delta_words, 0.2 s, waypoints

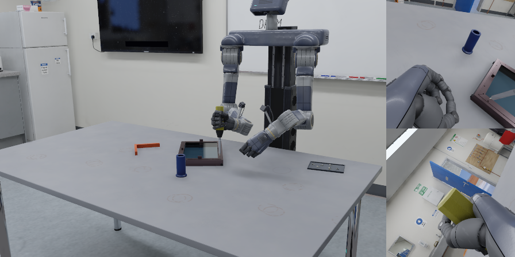R 104 378 1713, -14 -31 -94, -97 -13 19, 0, tips 35 62 104, 20 35 71, 5 34 71, -9 29 68, -21 28 67. L 204 523 1659, -51 66 55, 63 -15 77, 0, tips 18 -40 106, 20 -50 107, 7 -44 69, -10 -41 61, -21 -40 56. Base. Camera 602, -1 24 97, 100 2 0

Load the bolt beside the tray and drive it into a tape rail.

R right 3 down 1 near 1 tipaway 0t498511493i501509482m500510482r498513482l498512477 L right 0t500498499i500501499m500500500r500500500l500500500 B500500500
